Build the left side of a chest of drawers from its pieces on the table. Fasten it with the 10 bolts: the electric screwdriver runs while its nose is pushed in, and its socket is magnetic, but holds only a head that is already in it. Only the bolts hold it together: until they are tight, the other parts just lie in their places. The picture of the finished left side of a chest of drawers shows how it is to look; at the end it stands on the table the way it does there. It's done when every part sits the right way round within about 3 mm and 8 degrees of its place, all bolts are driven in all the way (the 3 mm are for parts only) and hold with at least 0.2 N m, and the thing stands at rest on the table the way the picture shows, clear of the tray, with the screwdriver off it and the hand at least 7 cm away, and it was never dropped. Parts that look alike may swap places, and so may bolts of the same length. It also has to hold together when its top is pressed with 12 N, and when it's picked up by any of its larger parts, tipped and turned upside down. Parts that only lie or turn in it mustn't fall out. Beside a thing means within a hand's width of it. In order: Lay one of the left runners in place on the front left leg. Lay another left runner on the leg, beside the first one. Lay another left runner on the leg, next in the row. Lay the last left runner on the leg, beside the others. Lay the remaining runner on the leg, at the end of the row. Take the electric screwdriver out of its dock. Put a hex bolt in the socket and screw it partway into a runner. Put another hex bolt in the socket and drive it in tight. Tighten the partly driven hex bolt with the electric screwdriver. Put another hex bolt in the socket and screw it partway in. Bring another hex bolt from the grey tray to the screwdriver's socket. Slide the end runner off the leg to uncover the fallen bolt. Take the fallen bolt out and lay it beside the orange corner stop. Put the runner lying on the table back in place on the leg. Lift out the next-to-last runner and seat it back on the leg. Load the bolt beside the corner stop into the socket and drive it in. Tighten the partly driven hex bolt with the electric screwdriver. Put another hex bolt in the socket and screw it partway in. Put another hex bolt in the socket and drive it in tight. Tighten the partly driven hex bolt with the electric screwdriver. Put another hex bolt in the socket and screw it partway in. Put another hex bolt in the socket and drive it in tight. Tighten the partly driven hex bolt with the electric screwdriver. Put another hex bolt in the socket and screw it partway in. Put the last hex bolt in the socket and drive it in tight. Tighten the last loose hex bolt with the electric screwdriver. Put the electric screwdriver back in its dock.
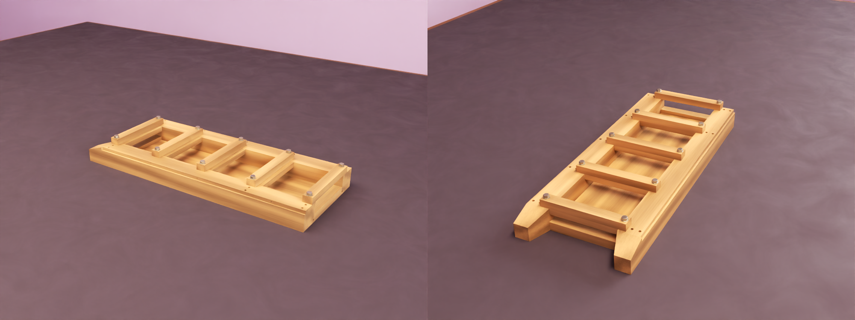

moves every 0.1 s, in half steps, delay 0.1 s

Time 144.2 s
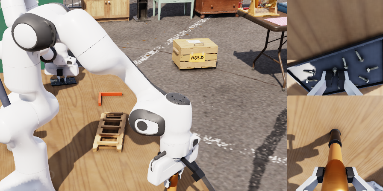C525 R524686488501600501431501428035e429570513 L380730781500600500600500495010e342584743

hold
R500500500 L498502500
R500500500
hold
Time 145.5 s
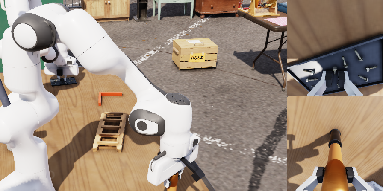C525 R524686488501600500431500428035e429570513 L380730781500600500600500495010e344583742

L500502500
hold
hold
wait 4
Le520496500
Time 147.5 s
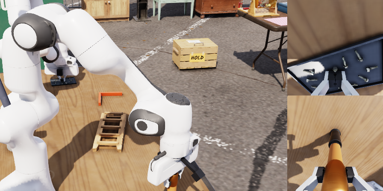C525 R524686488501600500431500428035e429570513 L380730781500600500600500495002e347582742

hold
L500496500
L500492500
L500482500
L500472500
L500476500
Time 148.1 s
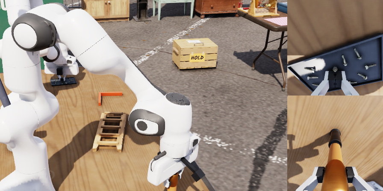C525 R524686488501600500431500428035e429570513 L380727782500600501600500496002e347580738

L500490500
hold
hold
hold
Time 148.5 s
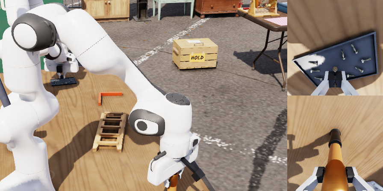C525 R524686488501600500431500428035e429570513 L380725782500600500600500496002e347579737

Le513498498
hold
hold
hold
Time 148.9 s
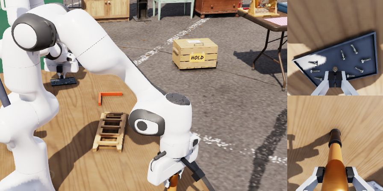C525 R524686488501600500431500428035e429570513 L380725782500600500600500495002e348578736

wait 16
R500498500
R500488500 L502496498500498500500
R500474500 L509490498498494502500
R502456498 L522484494493484503500
R502440498 L537482487487474504500
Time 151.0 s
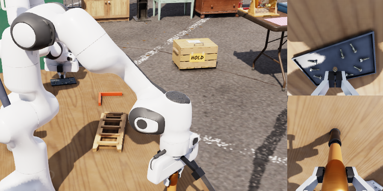C525 R524683488500600500431500428035e426569515 L381724781499600499600501499002e349577734

R500422500 L557482480482462507500
R500412502 L574482474480454510500
R500408502 L582484467477448516500
R499412506500498500500e468494526 L583484463476448518500
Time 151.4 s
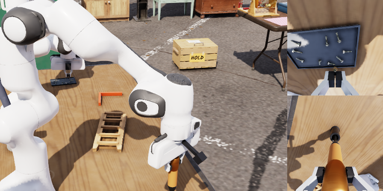C525 R524666488501600500431500428035e418567520 L394720776496599485595509530002e355576732

R502422519500494500500 L582486457476448520500
R505436536500488500500 L580486452477448522500
R507456558500482502500 L579486448477448524500
R507470579500476500500 L576488443479450526500
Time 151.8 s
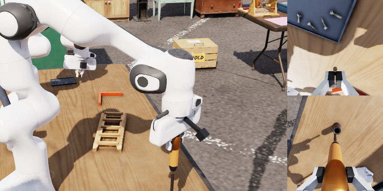C525 R525651493501600500436500423035e413567524 L411717767490593465573530562002e361578735

R504484595500470500500 L573486441480452529500
R501490600500468500500 L569484438480452531500e524518523
R496496603500466500500 L565484435479454535500
R495496601502466500500 L562488431481456537500
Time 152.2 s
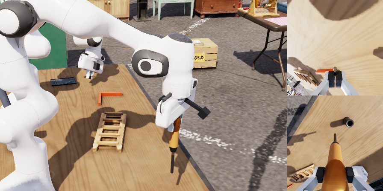C525 R525648513500600500455500411035e409567528 L427714753487584447536554576002e368581739

R495494601502466500500 L559490426482458539500
R493496600500468500500 L556490423482458541500
R489496602500468500500 L554488421481460543500
R485496601500466500500 L550486418483462544500
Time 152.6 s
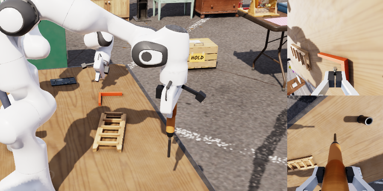C525 R524647536501600500478500402035e407567530 L440711737482571431492568572002e376586743

R481496600502466500500e489502514 L547486415483464546500
R476496601502466500500 L541486414483466548500
R475496599500466500500 L534486411484470552500e533524510
R475496599500466500500 L530486410486472552500
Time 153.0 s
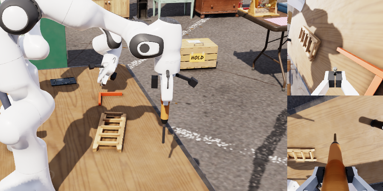C525 R519647557500600500504500400035e404567533 L449708718480554419449565556002e383590744

R472496601500468500500 L524486407486474552500
R470496600502468500500 L519484404485476554500
R470496600502468500500 L515482403485478556500
R471498598500468500500 L511482402485482556500
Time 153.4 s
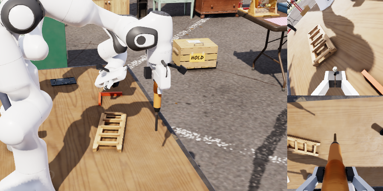C525 R513646579501600500529500404035e405567534 L455704698478536410417542537002e391593743

R467498597500468500500 L504486403485486554500
R463494597502468500500 L499492408489488549500e528522501
R461494594502470500500 L497494422490490539500
R459494594500470500500 L495494440493494527500
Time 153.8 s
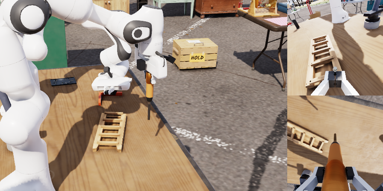C525 R505646600500600500551500414035e408567535 L456702677476518405404509526002e397597742

R455496595500470500500 L493498460497498516500
R449496596500470500500 L494500477
R448496592502472500500
R446496587502472500500
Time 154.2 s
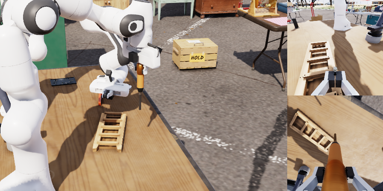C525 R495645621500600500569500428035e414568536 L455701669476513404403500524002e399598741

R445498585502472500500
R441498584500472502500
R439496582500472502500
R440494580502474500500
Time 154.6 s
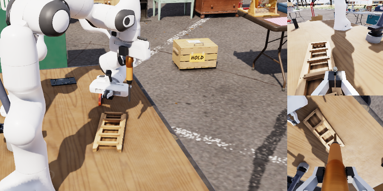C525 R483645639500600500583500444035e421570540 L455701669476514404403500524002e399598741

R436494579502474500500e541514518
R434496577500474500500
R431496574502474500500
R429498572502476500500
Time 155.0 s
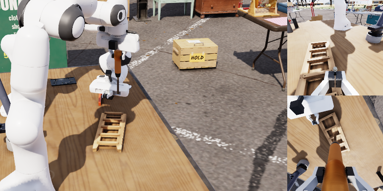C525 R469644656500600500592500461035e430574545 L455701669476514404403500524002e399598741

R439504562500480500500
R454512548500484502500
R469514533502488502500
R480514521
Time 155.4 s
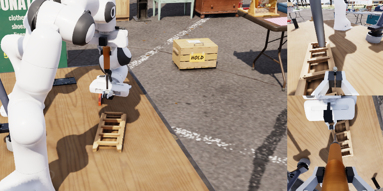C525 R457646668499600500597501475035e435578551 L455701669476514404403500524002e399598741

R490512510502498500500
R500508502
R502502500
hold
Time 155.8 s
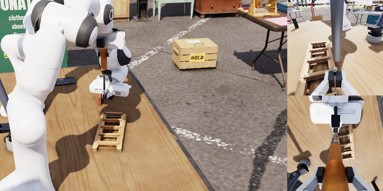C525 R455648670499600501597501476035e436579552 L455701669476514404403500524002e399598741

hold
hold
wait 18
R500504498
R503516496
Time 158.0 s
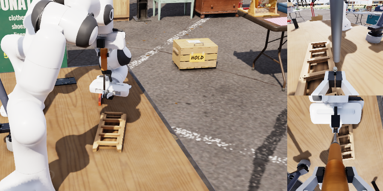C525 R455649670499600501597501476035e436579552 L455701669476514404403500524002e399598741

R503522496
R502518498
R500510500
R500506500
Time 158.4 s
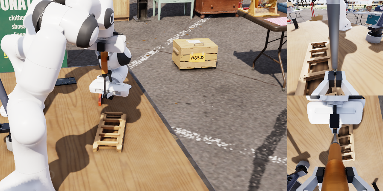C525 R455653669499600501597501476035e436579552 L455701669476514404403500524002e399598741

R500504500
R500502500
R500502500500506500500
R500502500500522500500
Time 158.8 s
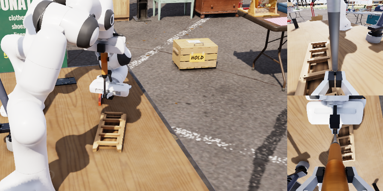C525 R455653669499600501597501475035e436579552 L455701669476514404403500524002e399598741

R500500500500536500500
R498500500500538500500
R498500500500538500500
R500500500500538500500
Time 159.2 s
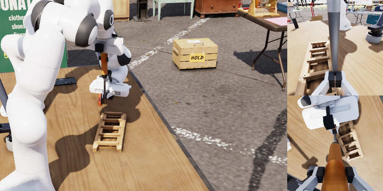C525 R455653669499600501586501449035e435579553 L455701669476514404403500524001e399598741

R500500500500538500500
R500500500500538500500
R500500500500538500500
R498500500500538500500
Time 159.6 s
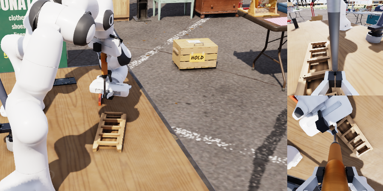C525 R455654669499600501567501426035e433578553 L455701669476514404403500524002e399598741

R498500500500538500500
R500500500500538500500 L500498500
R500500500500536500500
R500500500500536500500
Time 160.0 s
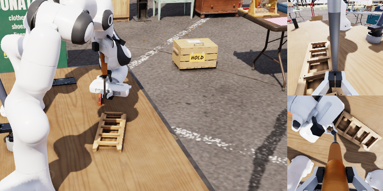C525 R455653669500600501543501410035e431578553 L455701669476514404403500524001e399598741

R500500500500538500500
R500500500500538500500
R500500500500538500500
R500500500500538498500
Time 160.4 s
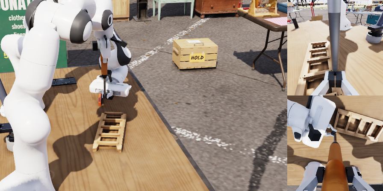C525 R455653669500600501515501401035e430577554 L455701669476514404403500524002e399598741

R500500500500526498500
R500502500500504500500
R502502500500492500500
R500502500500492500500
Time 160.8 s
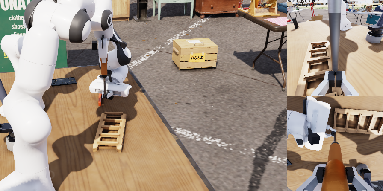C525 R455654669500600501506501400035e430577554 L455701669477514404403500524002e399598741

hold
hold
hold
Re472494507
hold
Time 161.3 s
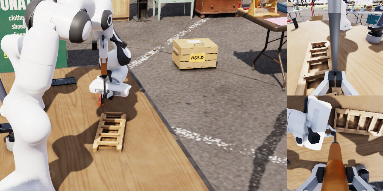C525 R455654669500600501508501400035e428577554 L455701669476514404403500524002e399598741

hold
hold
R500502500500488500500
R500502500500470500500
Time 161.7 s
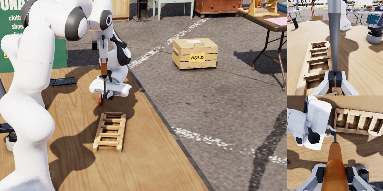C525 R455654669500600501509501400035e427576555 L455701669476514404403500524002e399598741

R500502500500462500500
R500500500500462500500
R500500500500462500500
R500502500500462500500
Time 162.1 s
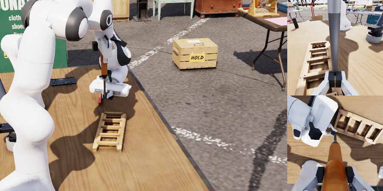C525 R455654669500600501536501407035e427577555 L455701669476514404403500524001e399598741

R500502500500462500500
R500502500500462500500
R500500500500462500500
R500500500500462500500
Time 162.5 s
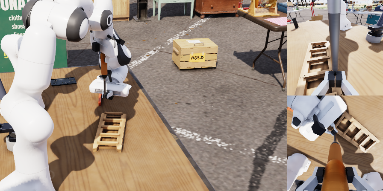C525 R455654669500600501562501421035e428577554 L455701669476514404403500524001e399598741

R502500500500462500500
R502502500500462500500
R500502500500462500500
R500500500500462500500
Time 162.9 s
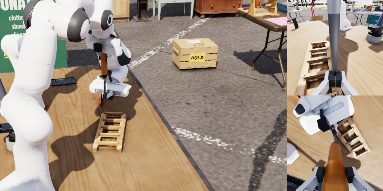C525 R455654669499600501582501443035e429577554 L455701669476514404403500524001e399598741

R500500500500462500500
R500500500500462500500
R500500502500462500500
R500500502500464500500
